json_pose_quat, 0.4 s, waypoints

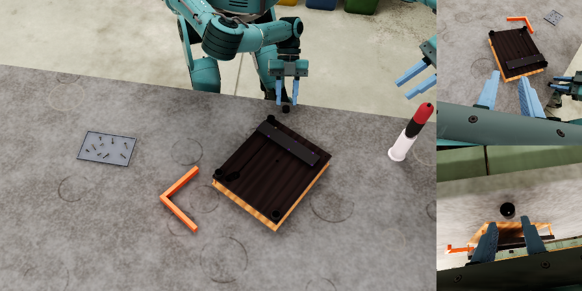R 387 -6 801, 66 -26 -71, 36 93 0, 35. L 620 143 1059, 1 -79 -61, -100 -1 -1, 29. Base. Camera 1080 -486 1830, -50 19 -84, 35 94 0
{"right": {"position": [0.387, -0.006, 0.801], "rotation": [0.377, 0.171, 0.907, -0.070], "gripper": 0.035}, "left": {"position": [0.620, 0.143, 1.059], "rotation": [0.308, 0.635, -0.634, 0.315], "gripper": 0.029}, "base": [0.000, 0.000, 0.000]}

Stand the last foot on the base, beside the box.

{"right": {"position": [0.385, -0.005, 0.792], "rotation": [0.375, 0.170, 0.908, -0.074]}, "left": {"rotation": [0.309, 0.635, -0.633, 0.315]}}
